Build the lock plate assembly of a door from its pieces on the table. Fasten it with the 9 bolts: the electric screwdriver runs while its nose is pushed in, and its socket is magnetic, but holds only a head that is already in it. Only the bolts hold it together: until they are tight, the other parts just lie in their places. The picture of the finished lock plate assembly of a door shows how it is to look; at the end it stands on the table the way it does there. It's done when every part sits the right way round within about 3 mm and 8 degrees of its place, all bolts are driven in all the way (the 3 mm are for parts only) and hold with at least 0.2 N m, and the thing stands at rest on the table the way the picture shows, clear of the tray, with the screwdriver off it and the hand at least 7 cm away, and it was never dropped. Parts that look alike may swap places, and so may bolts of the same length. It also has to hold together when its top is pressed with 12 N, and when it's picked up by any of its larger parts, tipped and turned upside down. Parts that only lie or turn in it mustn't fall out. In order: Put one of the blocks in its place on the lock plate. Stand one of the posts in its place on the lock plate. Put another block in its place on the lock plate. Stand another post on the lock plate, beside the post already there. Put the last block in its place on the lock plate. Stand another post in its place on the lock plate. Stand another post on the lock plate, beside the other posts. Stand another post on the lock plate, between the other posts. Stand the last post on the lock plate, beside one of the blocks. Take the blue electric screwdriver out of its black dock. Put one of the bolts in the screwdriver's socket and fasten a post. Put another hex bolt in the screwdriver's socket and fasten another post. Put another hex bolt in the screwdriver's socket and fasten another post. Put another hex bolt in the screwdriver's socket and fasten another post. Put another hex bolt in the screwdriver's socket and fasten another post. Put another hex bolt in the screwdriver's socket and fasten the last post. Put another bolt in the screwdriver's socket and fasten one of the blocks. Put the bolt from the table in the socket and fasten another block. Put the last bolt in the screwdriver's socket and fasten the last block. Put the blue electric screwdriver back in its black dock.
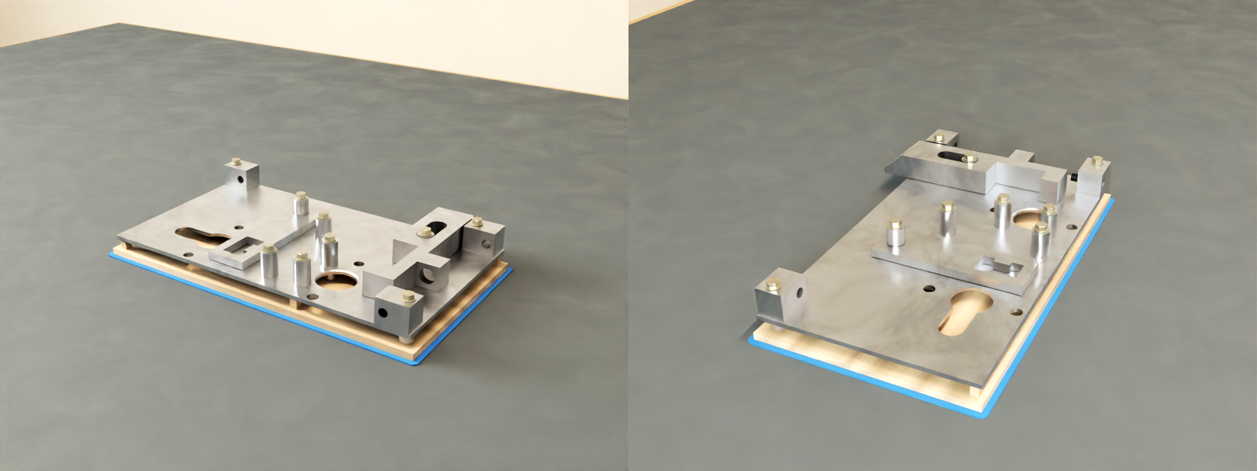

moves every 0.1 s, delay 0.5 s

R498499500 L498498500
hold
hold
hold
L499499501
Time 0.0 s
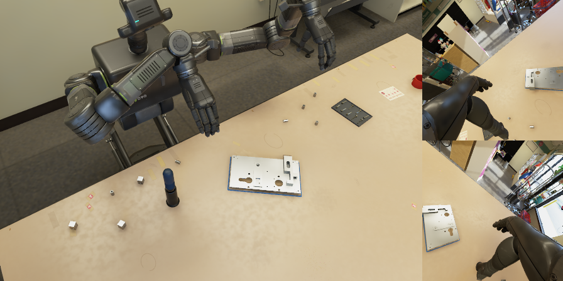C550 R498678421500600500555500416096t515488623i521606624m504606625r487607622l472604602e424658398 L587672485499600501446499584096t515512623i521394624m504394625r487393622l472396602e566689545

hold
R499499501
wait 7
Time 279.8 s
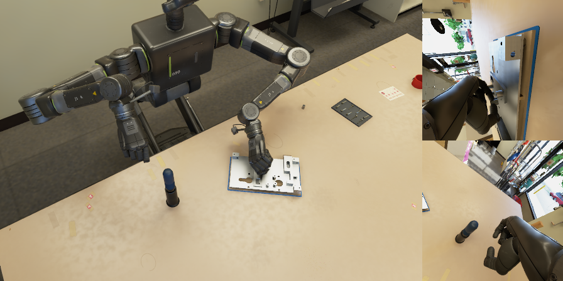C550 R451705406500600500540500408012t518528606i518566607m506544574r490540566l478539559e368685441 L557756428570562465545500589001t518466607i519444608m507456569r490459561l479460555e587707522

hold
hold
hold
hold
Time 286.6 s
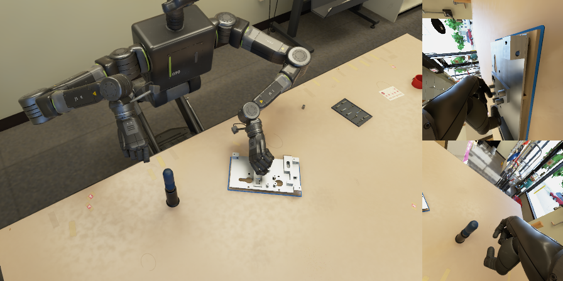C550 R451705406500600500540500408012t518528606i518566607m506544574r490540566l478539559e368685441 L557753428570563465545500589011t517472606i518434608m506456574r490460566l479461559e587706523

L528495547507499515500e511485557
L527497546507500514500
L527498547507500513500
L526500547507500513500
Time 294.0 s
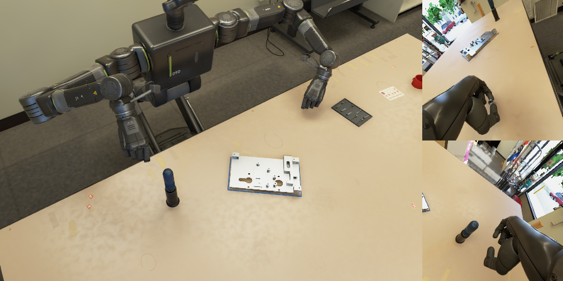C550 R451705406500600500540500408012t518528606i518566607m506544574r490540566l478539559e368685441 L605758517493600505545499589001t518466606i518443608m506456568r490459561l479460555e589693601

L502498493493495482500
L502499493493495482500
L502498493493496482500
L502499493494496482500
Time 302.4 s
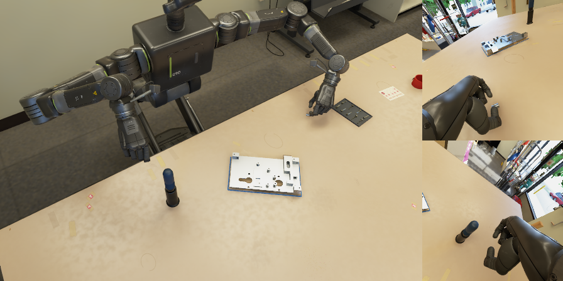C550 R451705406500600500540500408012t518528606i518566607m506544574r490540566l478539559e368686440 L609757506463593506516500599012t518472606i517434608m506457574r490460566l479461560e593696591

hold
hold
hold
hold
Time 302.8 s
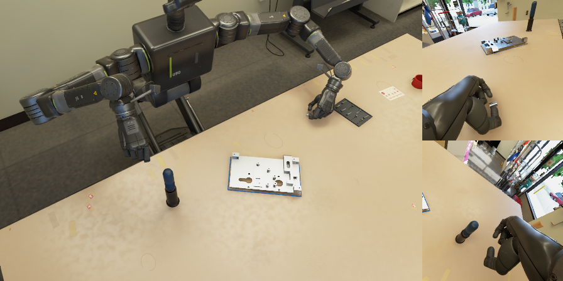C550 R452705406500600500540500408012t518528606i518566607m506544574r490540566l478539559e368686440 L608762506452587508515500599012t518472606i517434608m506457574r490460566l479461560e595698585

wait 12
L501501500
L502503500
L501504500500501500500
L500504500
L500504500
L500503500
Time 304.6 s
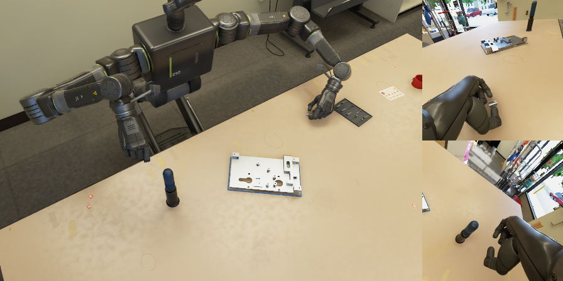C550 R451705406500600500540500408012t518528606i518566607m506544574r490540566l478539559e368686440 L609762506452587508515500599012t518472606i517434608m506457574r490460566l479461560e595698585

L499502500
L499501501t500499500i500501500
L499501501t500495500i501505500
hold
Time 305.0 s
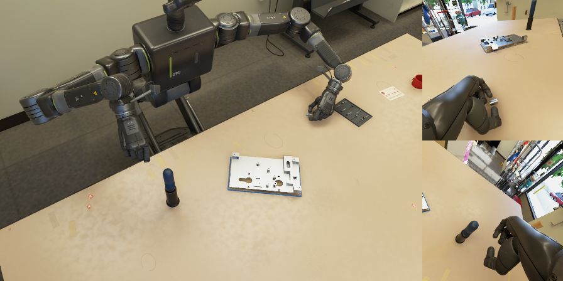C550 R451705406500600500540500408012t518528606i518566607m506544574r490540566l478539559e368686440 L609764506452587508516500599012t518472606i517434608m506457574r490460566l479461560e595699584

L499500501i500505500
Li500505500
Li500505500
Lt499498500i500505500
Lt499497500i500505500
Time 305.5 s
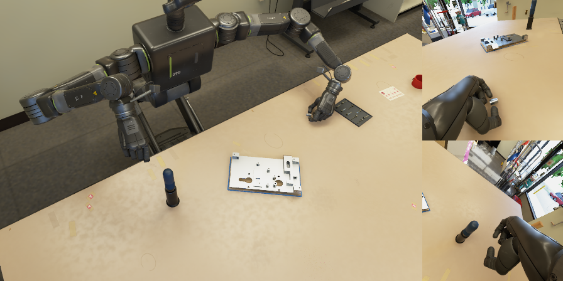C550 R451705406500600500540500408012t518528606i518566607m506544574r490540566l478539559e368686440 L609765506452587508516500599009t518470606i518436608m506457574r490460566l479461560e596699584

Lt499500500i500501500e497516504
Lt500499499i500501499m500500499r500500499l500500499
Lm500500497r500500497l500500497
Lt500498499i500503499
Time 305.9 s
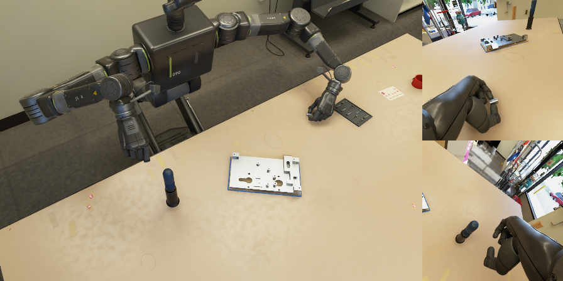C550 R451705406500600500540500408012t518528606i518566607m506544574r490540566l478539559e368686440 L609765506452587508516500599003t518467606i518441608m506457574r490460566l479461560e596699584

Lt500498500m500500497r500500497
Lm500500497r500499498l500499498
Lr500499498
hold
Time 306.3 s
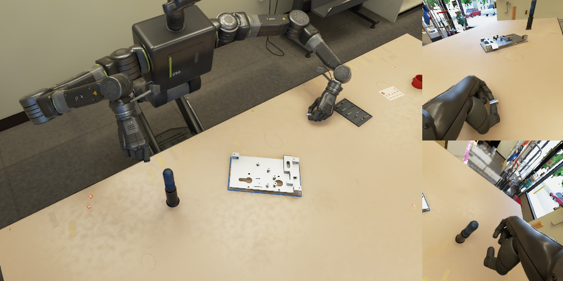C550 R451705406500600500540500408012t518528606i518566607m506544574r490540566l478539559e368686440 L609765506452587508516500599002t517467606i518443608m506457574r490460566l479461560e595702585

Lm500500499
hold
hold
hold
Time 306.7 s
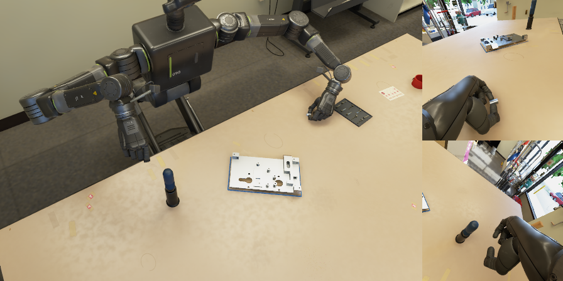C550 R451705406500600500540500408012t518528606i518566607m506544574r490540566l478539559e368686440 L609765506452587508516500599001t518466606i519443608m506456570r490460562l478460556e595703585

L499498501
L499492501
L499484500500500499500
L499475498500502498500
L498470496499505495500
L496472494499509492500
L494475491498511489500
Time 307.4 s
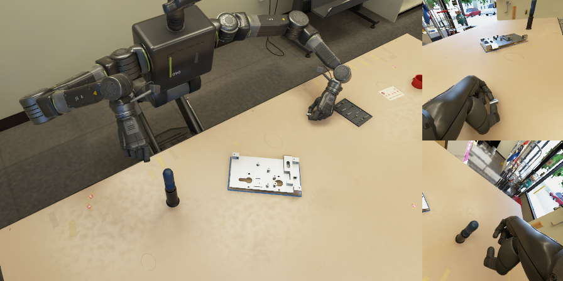C550 R451705406500600500540500408012t518528606i518566607m506544574r490540566l478539559e368686440 L609764506452587508516500599001t518466606i518443608m506456568r490459561l478460555e595703585

L492480487497513488500
L491483485497514488500
L491487483496514488500
L491489481495513488500
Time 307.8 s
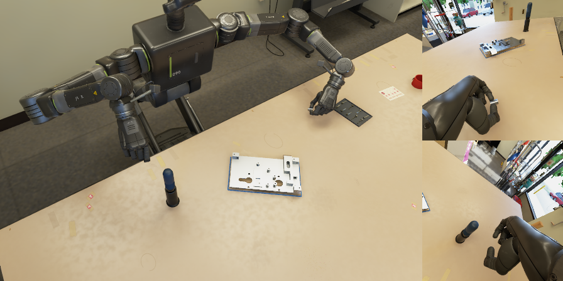C550 R451705406500600500540500408012t518528606i518566607m506544574r490540566l478539559e368686440 L609753505459591511523499597001t518466606i518443608m506456568r490459561l478460555e595700586

L490491481495513488500
L489492480494514488500
L489494480493514488500
L489495480493513489500t501498499
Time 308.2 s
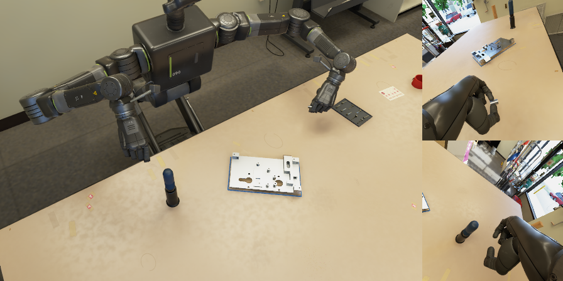C550 R451705406500600500540500408012t518528606i518566607m506544574r490540566l478539559e368686440 L606747498478597512541498591001t518466606i518443608m506456568r490459561l478460555e596699582

L488495479493513490500
L488495478492514490500e502498487
L488495477491514490500t500498499
L488496477491513490500
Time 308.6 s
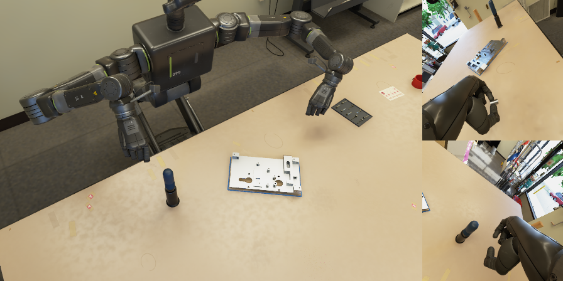C550 R451705406500600500540500408012t518528606i518566607m506544574r490540566l478539559e368686440 L603744489497600506558497581001t518466606i518443608m506456568r490459561l478460555e597699577

L487496477490513491500
L487496477490514492500
L486496476490514492500
L487497476490514492500
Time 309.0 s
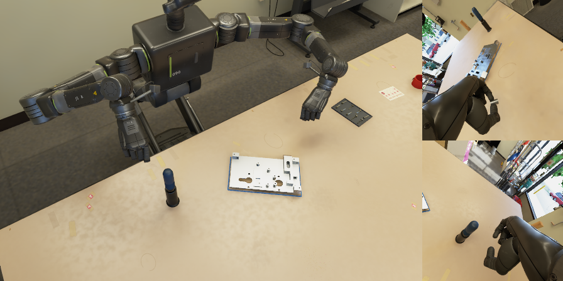C550 R451705406500600500540500408012t518528606i518566607m506544574r490540566l478539559e368685441 L598742480512599494572495569001t518466606i518444608m506456568r490459561l478460555e598699572

L487498476489514493500
L487499476488514494500
L486499476488513494500
L486499476488513495500e499505485
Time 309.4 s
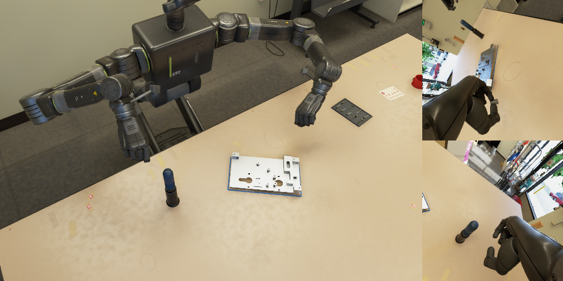C550 R451705406500600500540500408012t518528606i518566607m506544574r490540566l478539559e368685441 L593741469521595477584494554001t518466606i518444608m506456568r490459561l478460555e598700566

L486501475488514495500
L487501475488514496500
L487502475488514496500
L487502476487514497500
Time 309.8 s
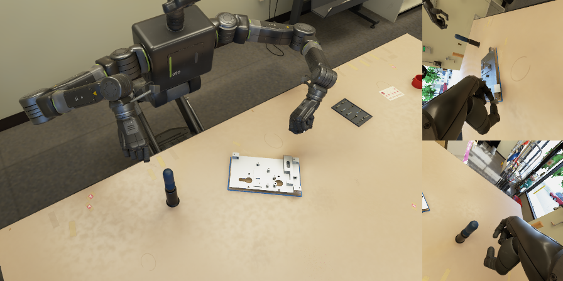C550 R451705406500600500540500408012t518528606i518566607m506544574r490540566l478539559e368685441 L589741459524588460592493539001t518466606i518444608m506456568r490459561l478460555e598703561

L487504477487514498500
L488504478487514498500
L488506479487514498500
L489511481488513499500
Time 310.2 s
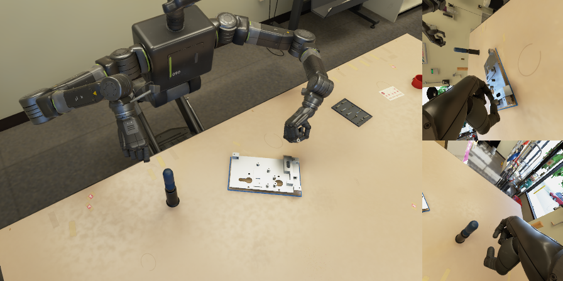C550 R451705406500600500540500408012t518528606i518566607m506544574r490540566l478539559e368686441 L582741446518577439598492519001t518466606i518444608m506456568r490459561l478460555e597707553

L492515485490511500500e492515484
L495517490493508500500
L497516495
L499512499
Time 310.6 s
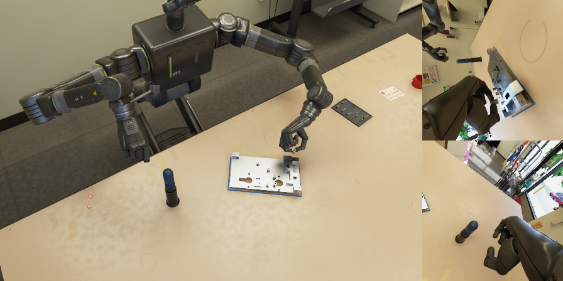C550 R451705406500600500540500408012t518528606i518566607m506544574r490540566l478539559e368686441 L577743435506564423600490500001t518466606i518444608m506456568r490459561l478460555e594714545

L500506501
hold
hold
hold
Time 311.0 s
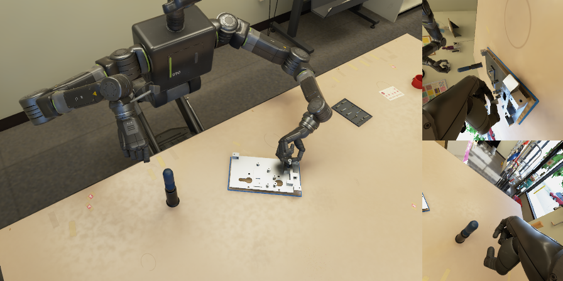C550 R451705406500600500540500408012t518528606i518566607m506544574r490540566l478539559e368686441 L574750430496555417599490489001t518466606i518444608m506456568r490459561l478460555e591720540

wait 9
L501500502
L502501502500500501500
L502502502
L500503502
L499502502
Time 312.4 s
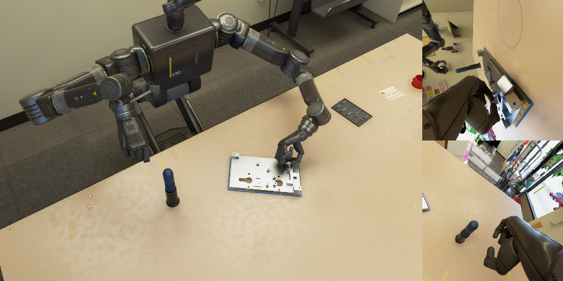C550 R451705406500600500540500408012t518528606i518566607m506544574r490540566l478539559e368686441 L574752430497556417599490489001t518466606i518444608m506456568r490459561l478460555e590721540

hold
L499500501
L499500501500500501500
L499500501500500504500
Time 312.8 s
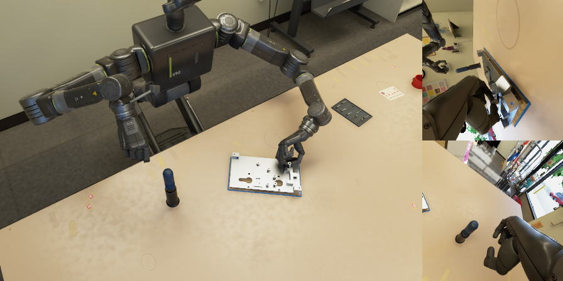C550 R451705406500600500540500408012t518528606i518566607m506544574r490540566l478539559e368686441 L574753430496556417599491489001t518466606i518444608m506456568r490459561l478460555e590721540

L501500500500500506500
L502501500500500508500
L502501500500500508500
L501501501501500505500
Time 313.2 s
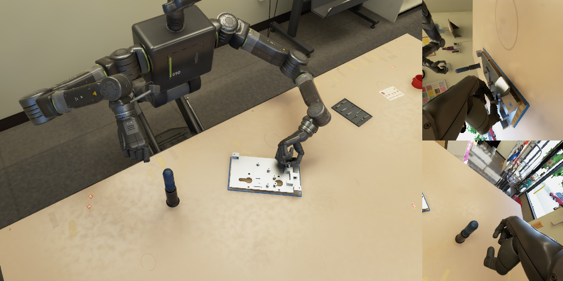C550 R451705406500600500540500408012t518528606i518566607m506544574r490540566l478539559e368686441 L574753430496556417599491489001t518466606i518444608m506456568r490459561l478460555e590722541

L501501501
hold
hold
hold
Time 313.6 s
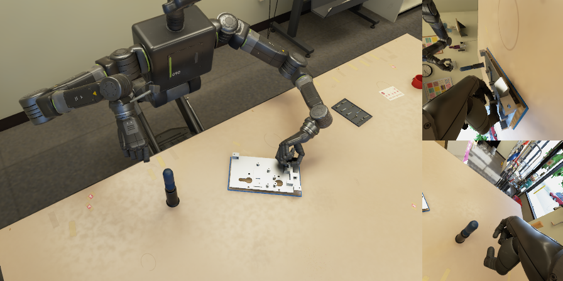C550 R451705406500600500540500408012t518528606i518566607m506544574r490540566l478539559e368686441 L574754430490555417599501489001t518466606i518443608m506456568r490459561l478460555e589724539

hold
hold
hold
hold
